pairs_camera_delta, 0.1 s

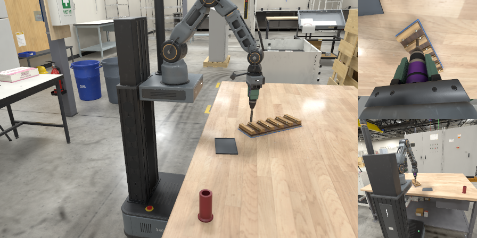R 361 -115 1381, 3 92 38, -2 -38 92, 36. Base. Camera 616, -3 -92 -38

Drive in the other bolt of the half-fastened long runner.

position x=-1 y=-1 z=+0 rotation rx=+0.1 ry=+0.0 rz=+0.0 grip=-10 | base forward=+0 left=+0 turn_left=+0.0
